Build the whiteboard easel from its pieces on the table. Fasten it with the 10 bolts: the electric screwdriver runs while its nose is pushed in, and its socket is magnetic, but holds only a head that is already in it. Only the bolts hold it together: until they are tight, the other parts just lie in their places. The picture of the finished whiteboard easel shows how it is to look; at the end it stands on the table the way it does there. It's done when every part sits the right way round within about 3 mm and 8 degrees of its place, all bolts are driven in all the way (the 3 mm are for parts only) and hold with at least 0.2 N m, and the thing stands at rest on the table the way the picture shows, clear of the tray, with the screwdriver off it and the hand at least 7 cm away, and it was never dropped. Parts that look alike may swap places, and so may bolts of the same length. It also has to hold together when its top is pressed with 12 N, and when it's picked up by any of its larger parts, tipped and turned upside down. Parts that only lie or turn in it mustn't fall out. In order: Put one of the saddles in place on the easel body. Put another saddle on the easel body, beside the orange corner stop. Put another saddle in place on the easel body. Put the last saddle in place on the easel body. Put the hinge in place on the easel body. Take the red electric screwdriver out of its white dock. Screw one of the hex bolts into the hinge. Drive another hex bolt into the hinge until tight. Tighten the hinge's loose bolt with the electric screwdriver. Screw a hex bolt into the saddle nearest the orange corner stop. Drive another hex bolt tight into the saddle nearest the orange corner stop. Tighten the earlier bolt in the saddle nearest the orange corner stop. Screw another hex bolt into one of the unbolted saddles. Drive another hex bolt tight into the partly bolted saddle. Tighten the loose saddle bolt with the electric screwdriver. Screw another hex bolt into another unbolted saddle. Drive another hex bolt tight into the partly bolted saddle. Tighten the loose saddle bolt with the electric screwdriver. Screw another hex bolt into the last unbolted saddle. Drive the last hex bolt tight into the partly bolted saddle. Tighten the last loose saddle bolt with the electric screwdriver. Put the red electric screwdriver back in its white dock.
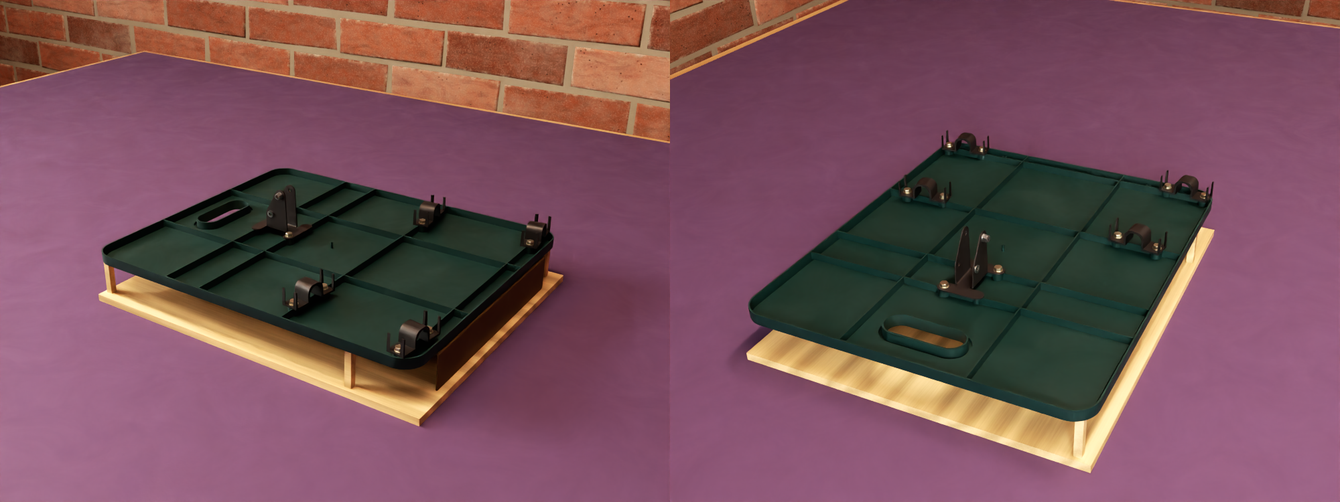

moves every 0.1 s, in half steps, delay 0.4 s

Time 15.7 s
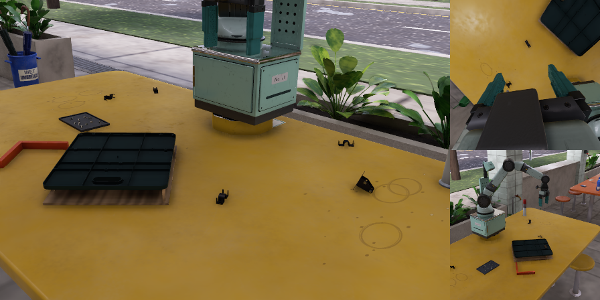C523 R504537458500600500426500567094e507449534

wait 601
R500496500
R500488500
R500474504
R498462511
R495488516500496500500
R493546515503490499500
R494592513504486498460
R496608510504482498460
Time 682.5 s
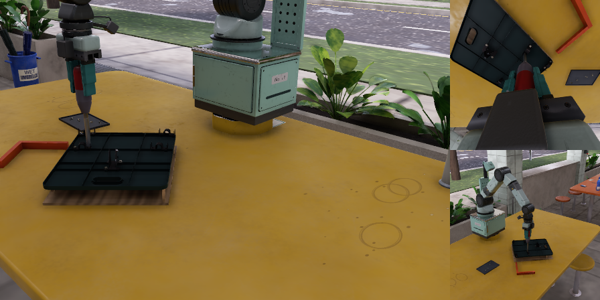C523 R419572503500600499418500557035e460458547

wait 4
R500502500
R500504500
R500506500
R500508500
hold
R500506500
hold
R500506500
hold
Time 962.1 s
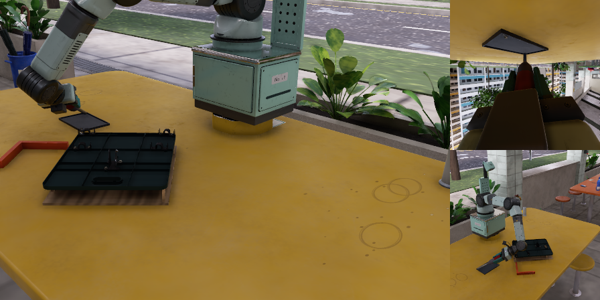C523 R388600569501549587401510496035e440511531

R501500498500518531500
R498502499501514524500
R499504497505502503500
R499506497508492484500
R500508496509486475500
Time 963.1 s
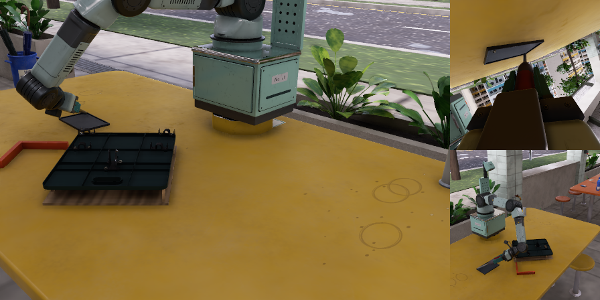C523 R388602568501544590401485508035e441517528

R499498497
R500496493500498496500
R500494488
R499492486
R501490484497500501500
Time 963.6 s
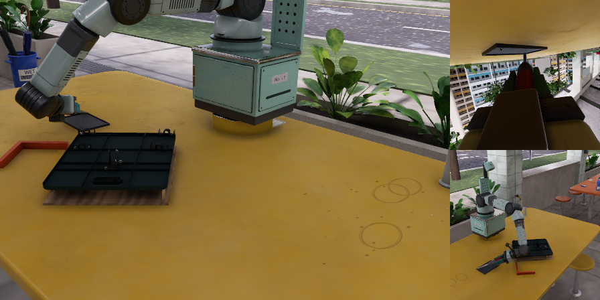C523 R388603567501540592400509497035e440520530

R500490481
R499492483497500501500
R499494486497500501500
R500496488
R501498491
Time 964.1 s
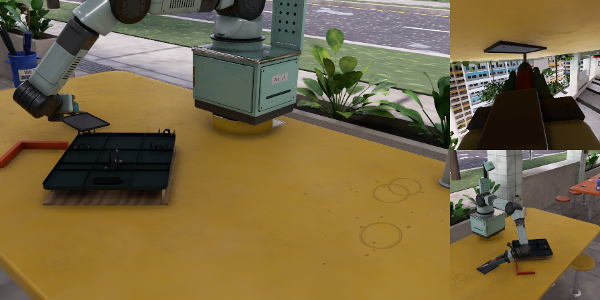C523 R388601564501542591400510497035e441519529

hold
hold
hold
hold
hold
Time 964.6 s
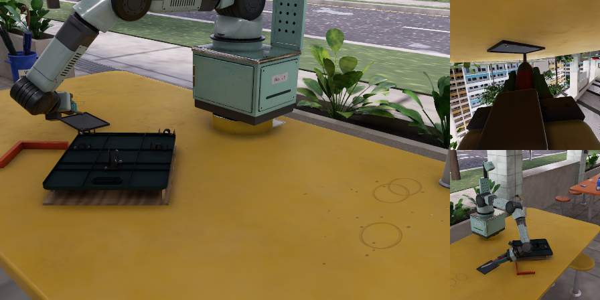C523 R387601561501543590400509497035e441518528

hold
R500498500500500500500
hold
hold
hold
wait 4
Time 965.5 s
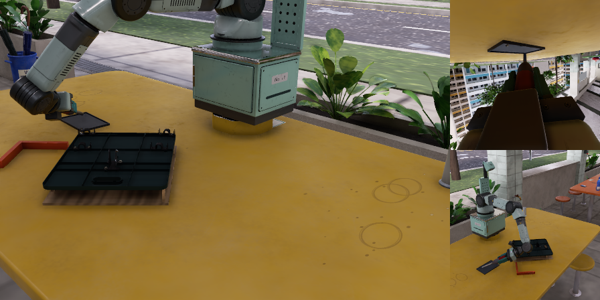C523 R388601561501543590400509497035e441518528

hold
hold
hold
hold
hold
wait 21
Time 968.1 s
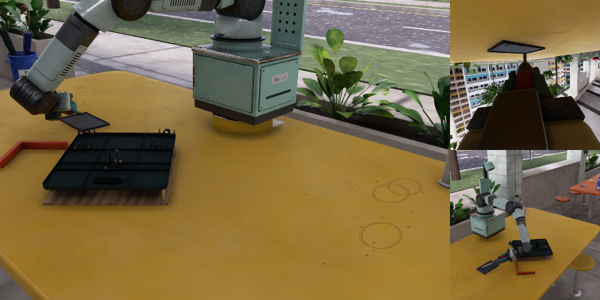C523 R388601561501543590400509497035e441518528

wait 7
R499496497
R501488494
R506478487500500500500
R513466480497500501500
R523450470493502503500
R534426460488506509500
R544412455480508513500
R551416456474510515500
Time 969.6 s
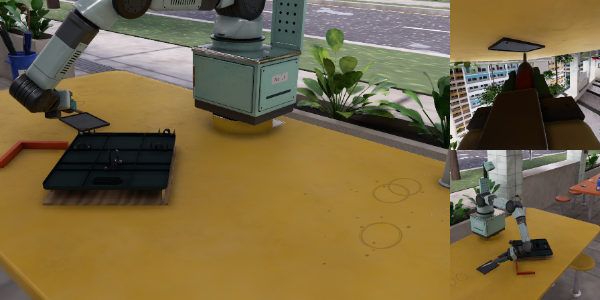C523 R388597559501544590400509497035e443514527

R556424455471514517500
R557434453468516518500
R554444454469516516500
R557452453469516516500
R559460454469518516500
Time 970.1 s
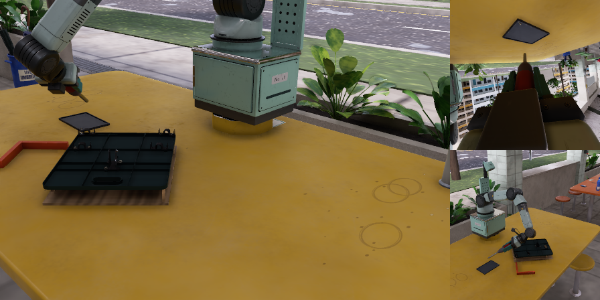C523 R399578548501559581400499503035e454485527

R561466455470518514500
R559472459469518512500
R560476460469520512500
R559478461469522512500
R560482460469522509500
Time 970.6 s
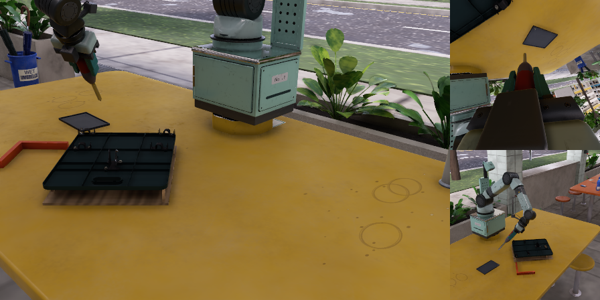C523 R415565536501581559403486520035e467463535

R560486460469524509500
R558490463470524507500
R560492464471524505500
R562496461471526505500
R560502460474524505500
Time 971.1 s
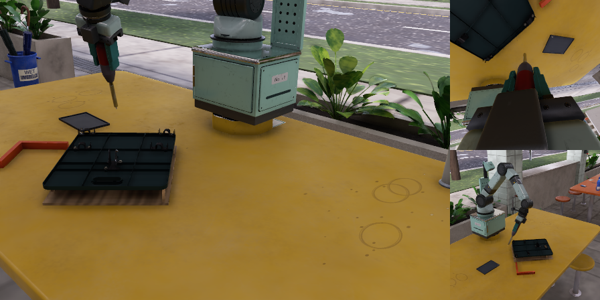C523 R431560525501594533411486543035e479449545

R558506456477520502500
R553510455483516501500
R543512461490508501500
R534510467496504500500
R525510475498502499500
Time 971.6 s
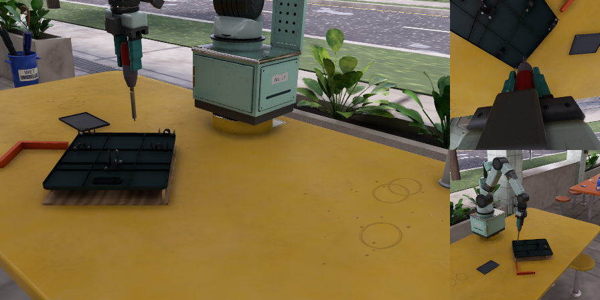C523 R447560514499600507424495565035e488442551

R516510482
R506510490
R502510497
R500508500
R500504500
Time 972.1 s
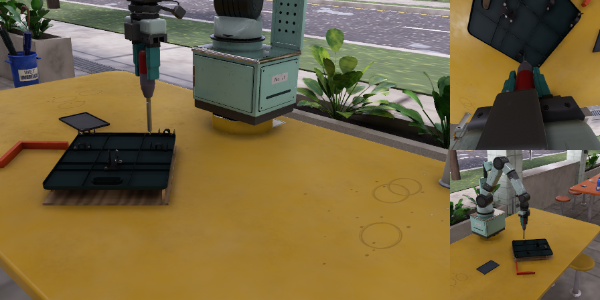C523 R457563505499600500428500569035e490443548

R501502498
R501502498
hold
hold
hold
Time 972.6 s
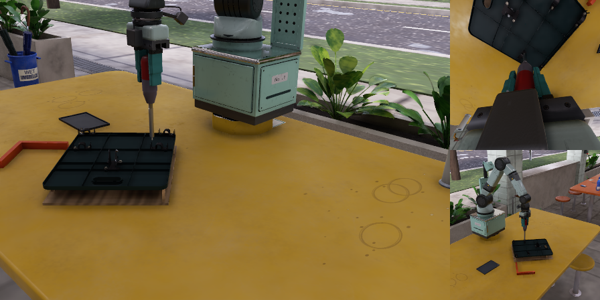C523 R458566504499600500428500569035e489444546

hold
hold
hold
hold
hold
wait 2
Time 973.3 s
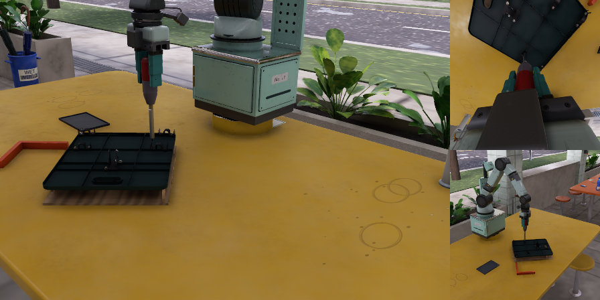C523 R458566504499600500428500569035e489444546

hold
hold
hold
hold
hold
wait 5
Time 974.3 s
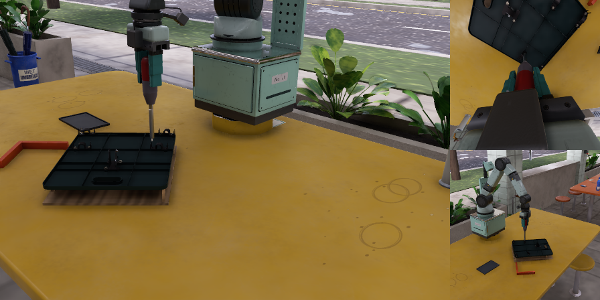C523 R458566504499600500428500569035e489444546

hold
hold
hold
hold
hold
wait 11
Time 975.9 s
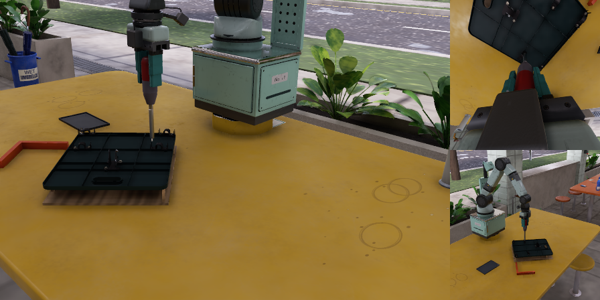C523 R458566504499600500428500569035e489444546

hold
hold
hold
hold
hold
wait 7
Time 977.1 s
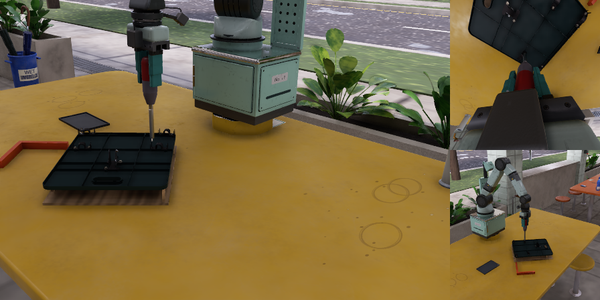C523 R458566504499600500428500569035e489444546

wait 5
R500500500
R500506500
R502512501
R502514501
R500512500
R500506500
R500502500
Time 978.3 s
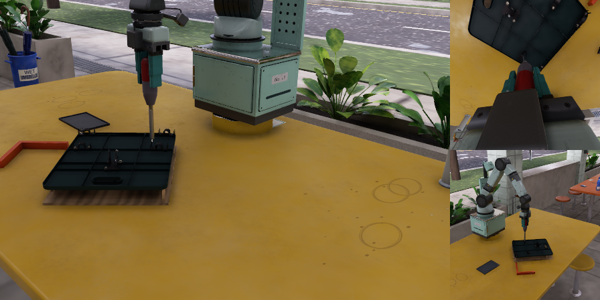C523 R458567504499600500428500569035e489445545

hold
hold
hold
hold
hold
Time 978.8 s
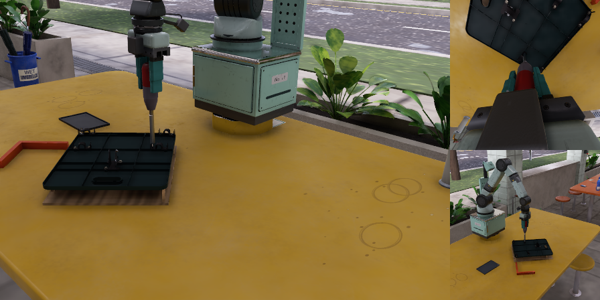C523 R458570504499600500428500569035e488446544

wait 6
R497498501
hold
R499500502
R500502500
R500504500
hold
R500502500
hold
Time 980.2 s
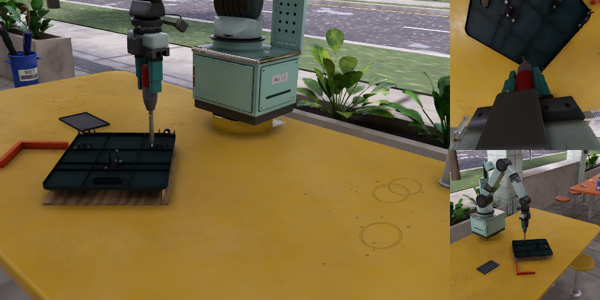C523 R458570504499600500428500569035e488446544

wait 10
R500498500
R500496500
hold
hold
hold
R501500498
R501502498
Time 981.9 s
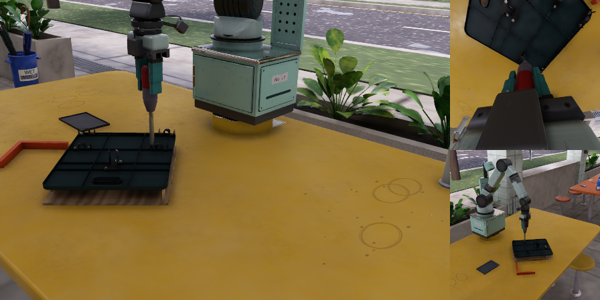C523 R458570504499600500428500569035e488446544

R500502500
hold
hold
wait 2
Re491500506
hold
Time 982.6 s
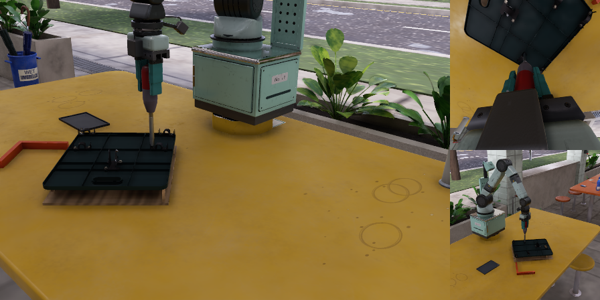C523 R458571504499600500428500569035e487447543

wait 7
R498500499
R498502499
R500502500
R503500499
R504498500
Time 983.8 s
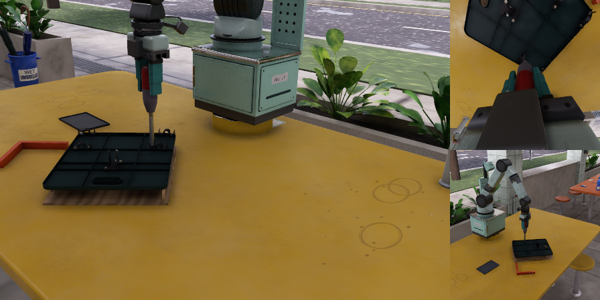C523 R458571504499600500428500569035e486447544

R501498503
R496500502
R496500500
R498500496
R500500496
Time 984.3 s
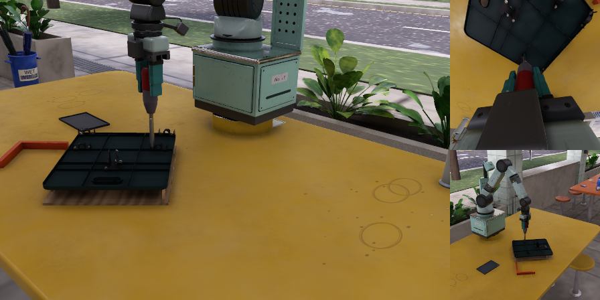C523 R458571504499600500428500569035e486447544

R502500497
R503500499
hold
R499498502
hold
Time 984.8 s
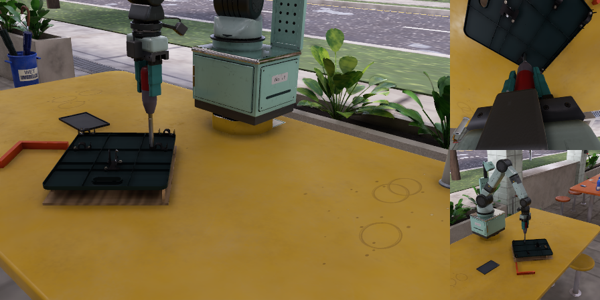C523 R457572504499600500428499569035e486447543

hold
hold
hold
hold
hold
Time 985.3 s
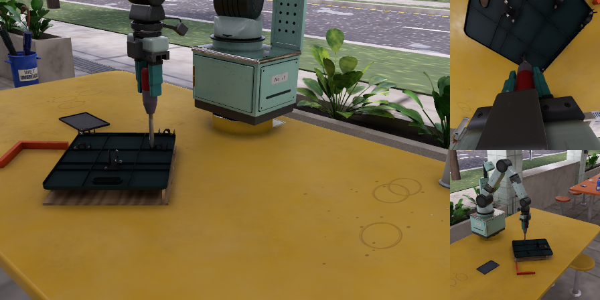C523 R457572504499600500428500569035e486447543

hold
hold
hold
R500500500
hold
R500502500
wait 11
R500504500
R500506500
R500508500
hold
R500506500
hold
hold
hold
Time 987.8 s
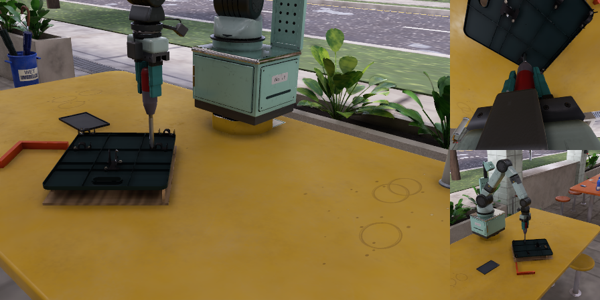C523 R457572504499600500428500569035e486447543

R502506501
hold
R500506500
hold
hold
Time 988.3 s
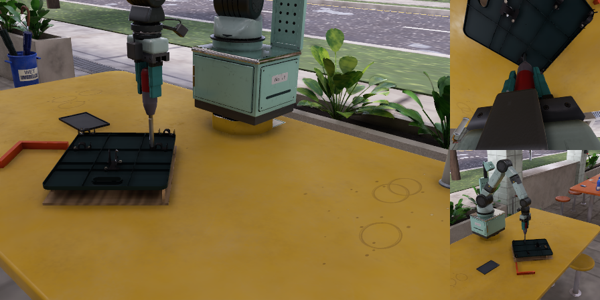C523 R457572504499600500428500569035e486447543

hold
hold
hold
R500502500
R500498500
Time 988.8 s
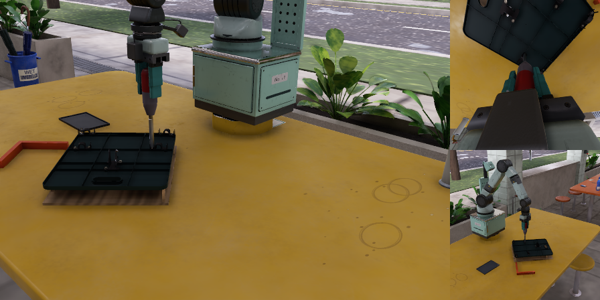C523 R457573504499600500428500569035e486448543

R500498500
hold
R500500500
hold
hold
